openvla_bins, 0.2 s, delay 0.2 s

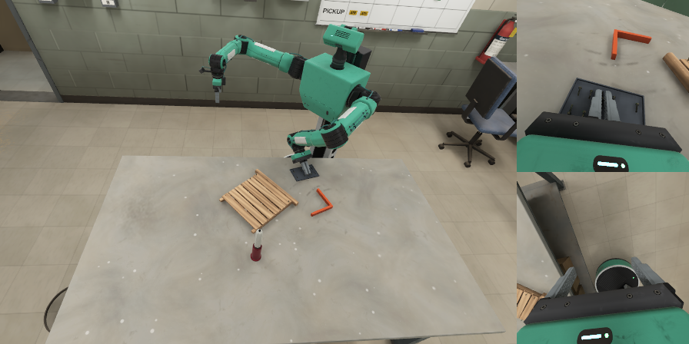R -239 -459 1610, -7 68 73, 0 -73 68, 106. L 284 1 1554, 34 94 -8, -89 29 -36, 6. Base. Camera 1127, 8 -68 -73

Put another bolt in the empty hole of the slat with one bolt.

128 128 128 128 128 128 246 127 121 116 131 127 129 0 128 128 128
